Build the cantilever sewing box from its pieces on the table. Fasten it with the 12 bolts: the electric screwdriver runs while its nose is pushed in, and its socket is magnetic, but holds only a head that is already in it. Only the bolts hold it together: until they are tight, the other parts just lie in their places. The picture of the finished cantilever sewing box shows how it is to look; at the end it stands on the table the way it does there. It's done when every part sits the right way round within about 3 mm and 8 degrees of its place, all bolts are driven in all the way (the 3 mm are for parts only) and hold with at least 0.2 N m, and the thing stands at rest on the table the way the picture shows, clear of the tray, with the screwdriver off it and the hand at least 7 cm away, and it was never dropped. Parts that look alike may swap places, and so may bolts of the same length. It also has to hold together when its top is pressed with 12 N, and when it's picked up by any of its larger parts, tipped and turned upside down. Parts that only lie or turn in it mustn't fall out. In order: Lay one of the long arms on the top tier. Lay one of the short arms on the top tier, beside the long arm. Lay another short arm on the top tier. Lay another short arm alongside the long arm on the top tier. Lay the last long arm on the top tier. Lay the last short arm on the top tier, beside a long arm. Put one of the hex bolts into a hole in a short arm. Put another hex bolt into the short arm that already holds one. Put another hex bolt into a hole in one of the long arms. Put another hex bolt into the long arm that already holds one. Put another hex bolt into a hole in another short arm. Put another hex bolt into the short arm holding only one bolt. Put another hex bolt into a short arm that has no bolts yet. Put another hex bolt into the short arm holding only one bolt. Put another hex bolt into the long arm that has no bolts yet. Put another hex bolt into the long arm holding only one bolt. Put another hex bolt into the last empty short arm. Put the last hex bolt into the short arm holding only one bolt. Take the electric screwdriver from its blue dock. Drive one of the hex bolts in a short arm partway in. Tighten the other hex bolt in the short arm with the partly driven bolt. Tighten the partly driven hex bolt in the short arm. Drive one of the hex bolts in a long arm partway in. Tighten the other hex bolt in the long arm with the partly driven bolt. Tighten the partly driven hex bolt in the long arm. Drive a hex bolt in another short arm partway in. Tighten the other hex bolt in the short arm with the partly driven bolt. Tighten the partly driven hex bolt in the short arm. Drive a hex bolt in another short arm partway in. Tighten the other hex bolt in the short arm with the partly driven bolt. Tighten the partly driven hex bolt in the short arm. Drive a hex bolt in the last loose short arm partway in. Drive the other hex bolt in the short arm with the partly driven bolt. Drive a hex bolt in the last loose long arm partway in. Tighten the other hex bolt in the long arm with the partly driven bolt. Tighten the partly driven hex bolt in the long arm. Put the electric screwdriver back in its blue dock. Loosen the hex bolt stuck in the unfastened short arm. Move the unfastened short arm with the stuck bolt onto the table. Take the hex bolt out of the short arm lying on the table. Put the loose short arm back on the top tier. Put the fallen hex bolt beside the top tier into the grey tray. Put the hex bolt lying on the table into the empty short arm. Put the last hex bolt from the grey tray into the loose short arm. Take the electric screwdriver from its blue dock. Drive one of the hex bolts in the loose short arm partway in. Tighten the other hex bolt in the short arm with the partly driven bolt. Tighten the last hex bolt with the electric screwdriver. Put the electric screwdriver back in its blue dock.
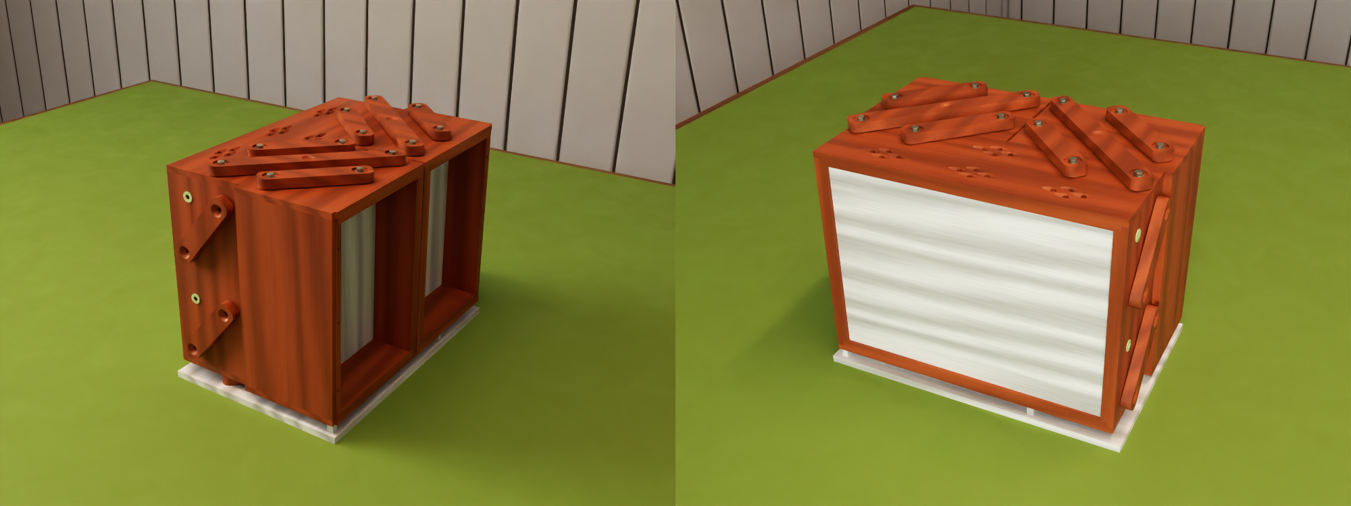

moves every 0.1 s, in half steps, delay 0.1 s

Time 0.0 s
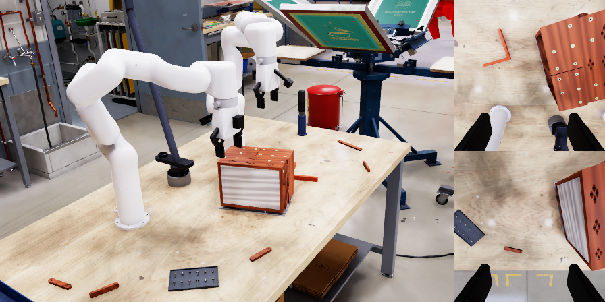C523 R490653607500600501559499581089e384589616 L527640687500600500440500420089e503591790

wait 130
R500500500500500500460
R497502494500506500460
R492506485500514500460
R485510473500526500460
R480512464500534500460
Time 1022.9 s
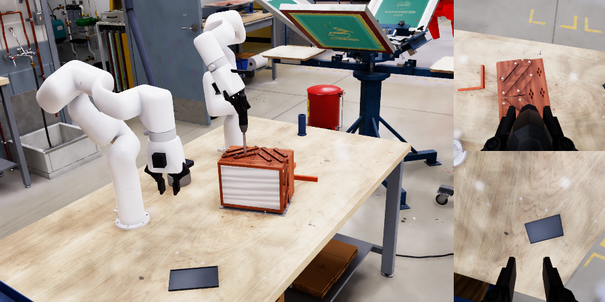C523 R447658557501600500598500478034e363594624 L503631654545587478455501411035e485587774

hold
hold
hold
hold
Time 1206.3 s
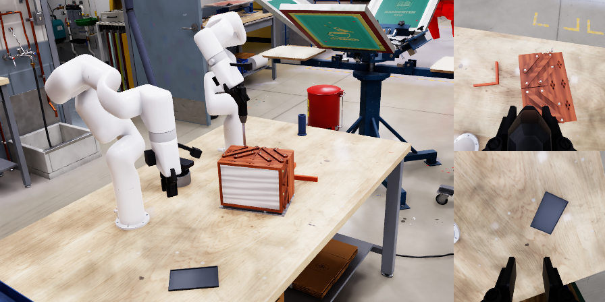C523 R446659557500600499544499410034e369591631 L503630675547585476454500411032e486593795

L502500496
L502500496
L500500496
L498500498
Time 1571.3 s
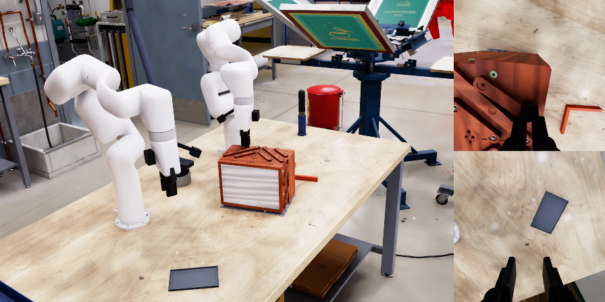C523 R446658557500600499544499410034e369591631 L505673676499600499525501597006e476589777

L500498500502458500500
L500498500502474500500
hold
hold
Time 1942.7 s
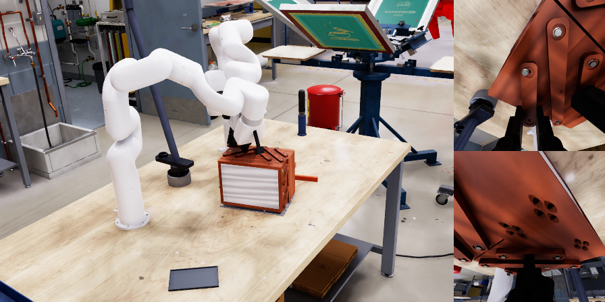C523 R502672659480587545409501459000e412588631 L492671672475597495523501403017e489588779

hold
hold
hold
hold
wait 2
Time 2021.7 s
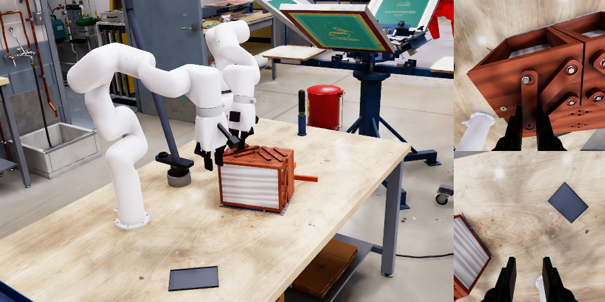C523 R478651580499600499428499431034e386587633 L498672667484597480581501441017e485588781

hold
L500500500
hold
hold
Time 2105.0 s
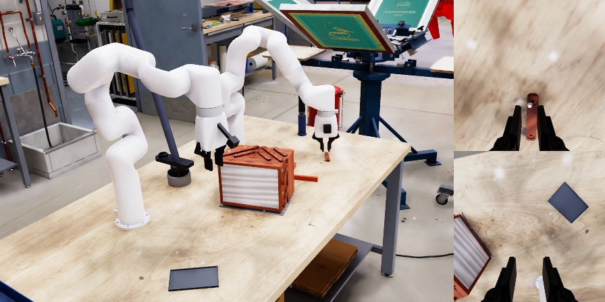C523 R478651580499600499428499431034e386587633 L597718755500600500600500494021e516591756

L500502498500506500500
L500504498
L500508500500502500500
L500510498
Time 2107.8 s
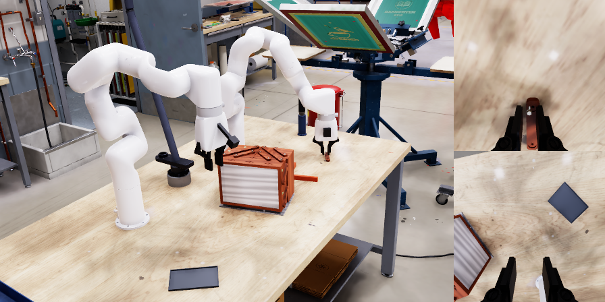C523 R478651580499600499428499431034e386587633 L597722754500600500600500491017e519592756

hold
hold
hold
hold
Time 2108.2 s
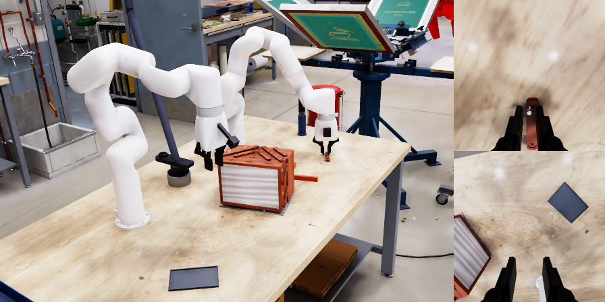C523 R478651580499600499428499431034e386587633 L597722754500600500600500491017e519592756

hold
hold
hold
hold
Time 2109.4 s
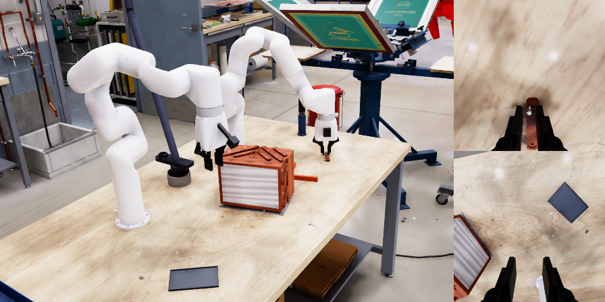C523 R478651580499600499428499431034e386587633 L597722754500600500600500491017e519592756

hold
hold
hold
hold
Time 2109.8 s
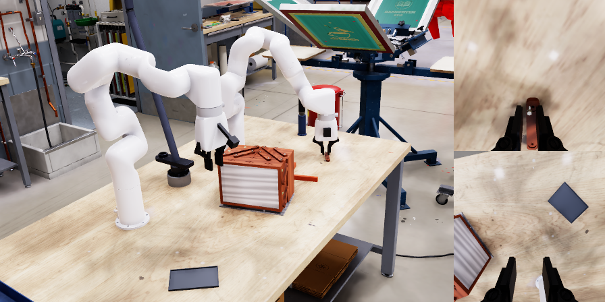C523 R478651580499600499428499431034e386587633 L597722754500600500600500491017e519592756

hold
hold
hold
hold
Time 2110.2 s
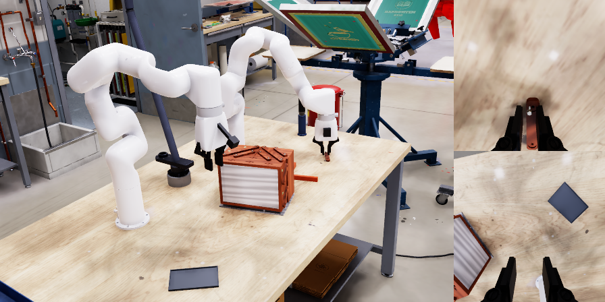C523 R478651580499600499428499431034e386587633 L597722754500600500600500491017e519592756

hold
hold
hold
hold
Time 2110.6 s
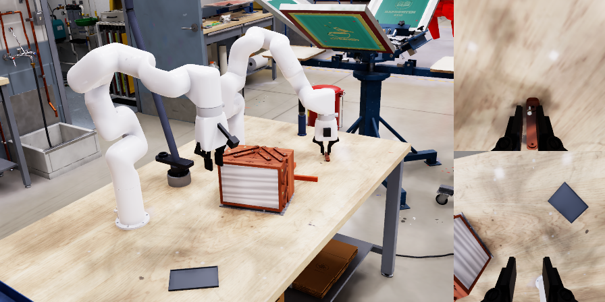C523 R478651580499600499428499431034e386587633 L597722754500600500600500491017e519592756

hold
hold
hold
hold
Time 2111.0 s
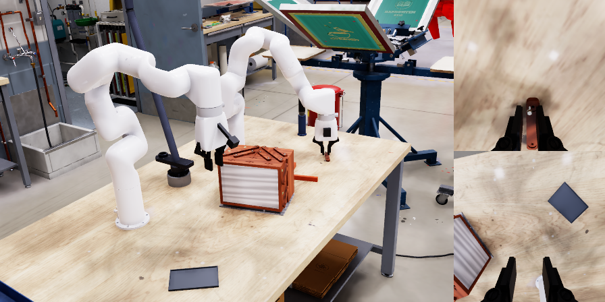C523 R478651580499600499428499431034e386587633 L597722754500600500600500491017e519592756

hold
hold
hold
hold
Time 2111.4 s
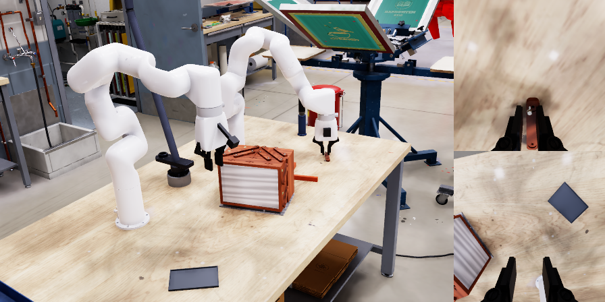C523 R478651580499600499428499431034e386587633 L597722754500600500600500491017e519592756

hold
hold
hold
hold
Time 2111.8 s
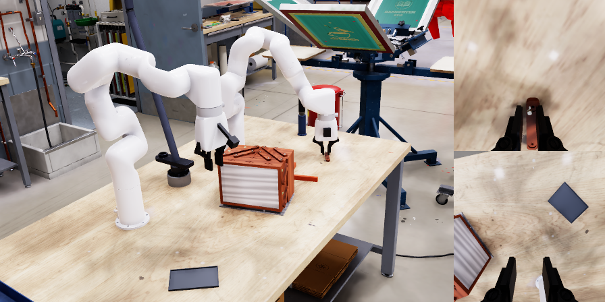C523 R478651580499600499428499431034e386587633 L597722754500600500600500491017e519592756

hold
L500500500500500500483
hold
hold
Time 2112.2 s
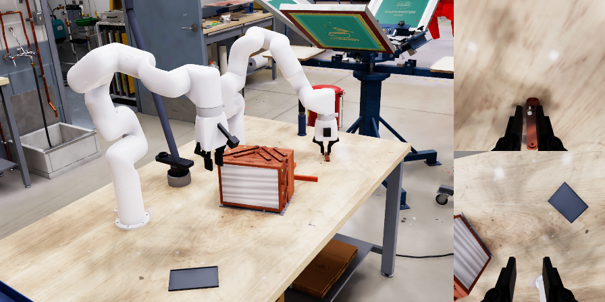C523 R478651580499600499428499431034e386587633 L597722754500600500600500491016e519592756

hold
hold
hold
L500500500
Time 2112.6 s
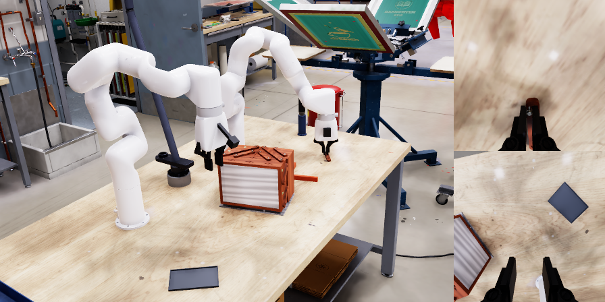C523 R478651580499600499428499431034e386587633 L597722754500600500600500491007e519592756

hold
hold
hold
hold
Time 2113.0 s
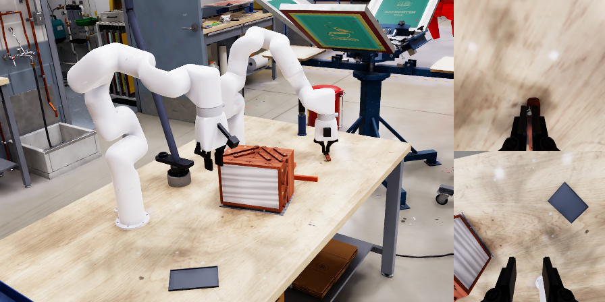C523 R478651580499600499428499431034e386587633 L597722754500600500600500491006e519592757

hold
hold
hold
hold
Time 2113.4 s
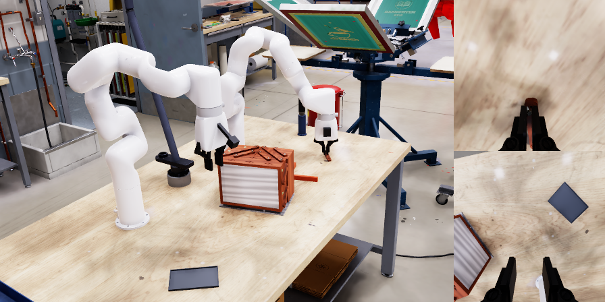C523 R478651580499600499428499431034e386587633 L597721754500600500600500491006e519592757

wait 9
L498506500
hold
L498508500502500500500
hold
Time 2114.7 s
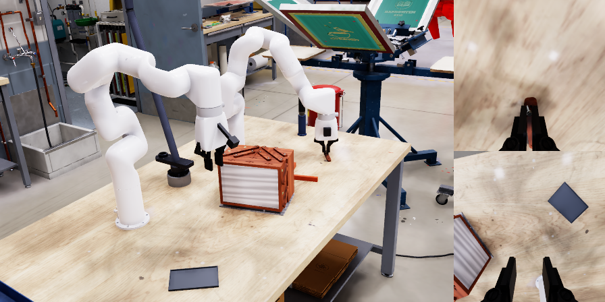C523 R478651580499600499428499431034e386587633 L597721754500600500600500492006e519592757

hold
L498506500500500502500
L498506500502500502500
hold
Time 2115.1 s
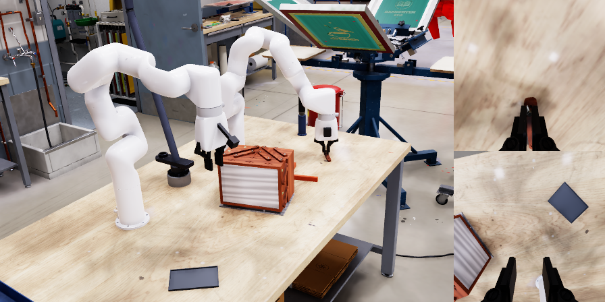C523 R478651580499600499428499431034e386587633 L597721754500600502600500492006e519592756

L498506500502500500500
hold
hold
L496508500
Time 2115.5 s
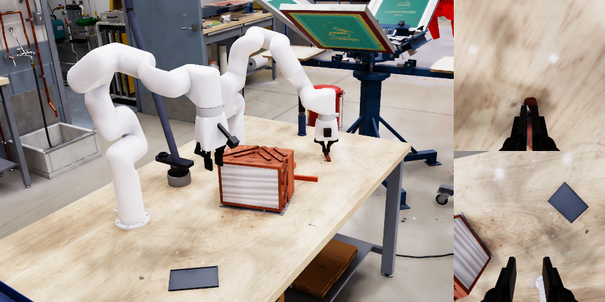C523 R478651580499600499428499431034e386587633 L597721754500600503600500492006e519592756

hold
hold
L498506500
hold
L496508500
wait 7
Le506500516
hold
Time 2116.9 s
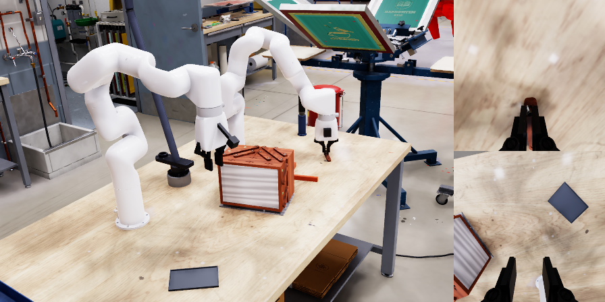C523 R478651580499600499428499431034e386587633 L597721754500600503600500492006e519592756

L496506500500500500500
hold
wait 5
L498508500
L498508500502500502500
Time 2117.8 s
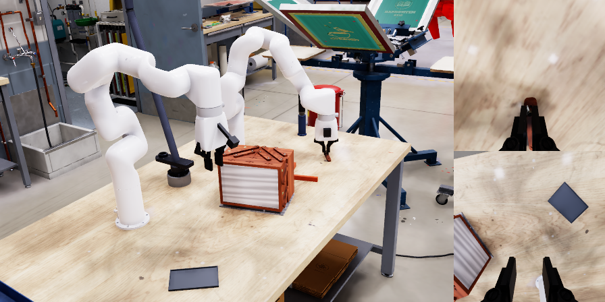C523 R478651580499600499428499431034e386587633 L597721754501600503600500491006e519592758

hold
L498506500504500500500
hold
L498506500502500500500
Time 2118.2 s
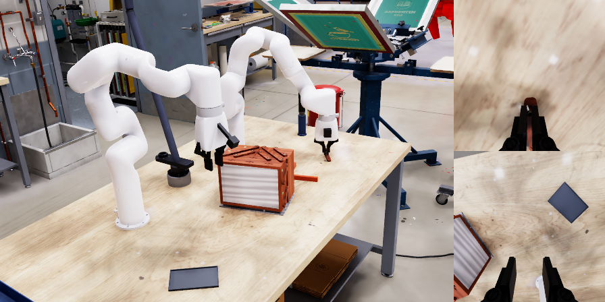C523 R478651580499600499428499431034e386587633 L597722754500600505600500491006e519592758

L498506500502500502500
hold
L496506500504500500500
hold
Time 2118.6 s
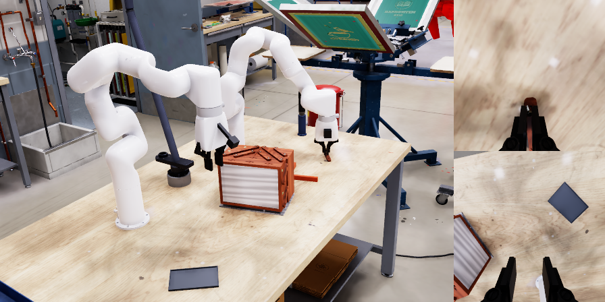C523 R478651580499600499428499431034e386587633 L597722754500600507600500491006e519592757

L496508500504500500500
hold
L498508500502500502500
hold
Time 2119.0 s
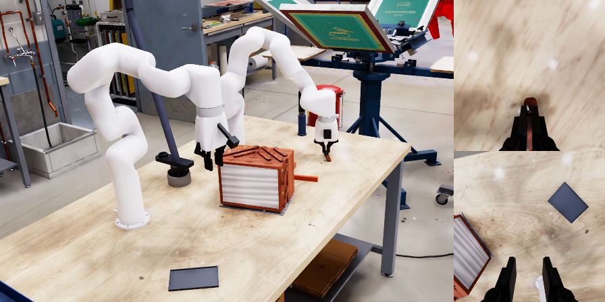C523 R478651580499600499428499431034e386587633 L597722754501599510600500491006e519592757

hold
hold
L496506500
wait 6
L498508500
hold
hold
Le505502510
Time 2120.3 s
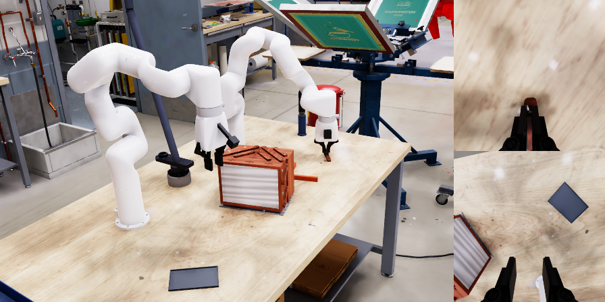C523 R478651580499600499428499431034e386587633 L597722754501599510600500491006e520592757

hold
hold
hold
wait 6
L496506500502500500500
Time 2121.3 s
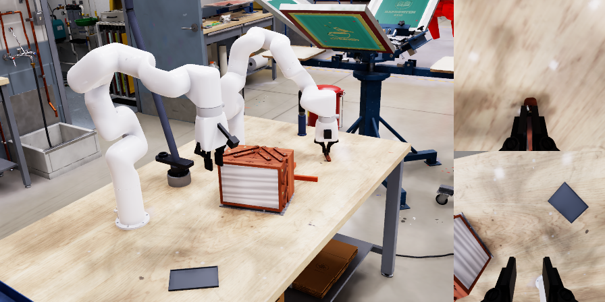C523 R478651580499600499428499431034e386587633 L597722754501599510600500491006e520592758

hold
L498506500502500500500
L498506500504500502500
L498508500
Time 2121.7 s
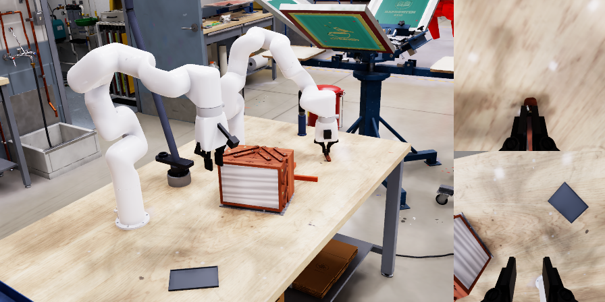C523 R478651580499600499428499431034e386587633 L597722754501599511600500491006e520592758

L498508500504500502500
hold
L496506500504500500500
L496506500504500500500
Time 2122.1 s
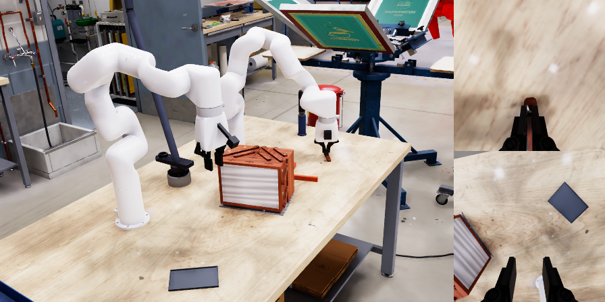C523 R478651580499600499428499431034e386587633 L597722754501599514600500491006e520592757

L498506500504500502500
L498508500504500502500
hold
hold
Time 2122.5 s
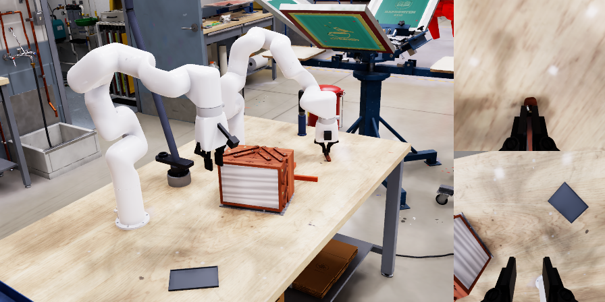C523 R478651580499600499428499431034e386587633 L597722753502599517600500491006e520592757

L498506500
L498506500502500502500
hold
hold
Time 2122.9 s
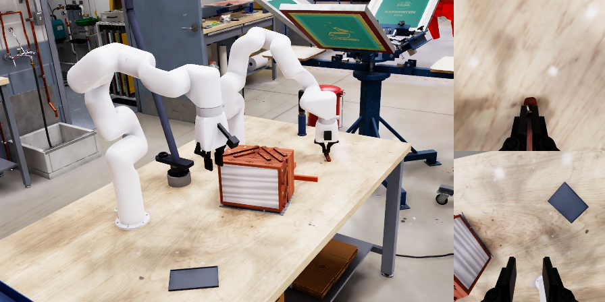C523 R478651580499600499428499431034e386587633 L597722753501599517600500491006e520592757

hold
L496508500
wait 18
L498506500502500502500
L496506500504500502500
L496508500504500500500
